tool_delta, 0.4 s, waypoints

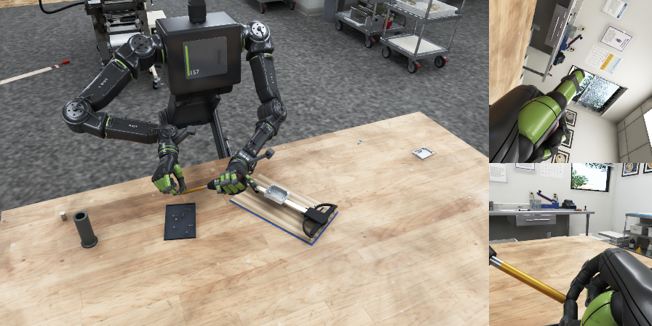R -184 798 852, 46 67 -58, -40 -43 -81, 0, tips 18 41 106, 19 53 107, 6 45 63, -10 43 56, -22 42 51. L -44 654 792, -40 -78 -48, -21 -44 87, 0, tips 68 -94 80, 22 -37 72, 5 -31 65, -11 -29 64, -29 -43 74. Base. Camera 907, 0 62 79, 100 -1 0

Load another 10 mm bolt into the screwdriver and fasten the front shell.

R495500499499500500500t501503498i501496498r500500500l500500500 L500500501500501500500t497498500i500500497m500498495r500498496l500500499 B500500500
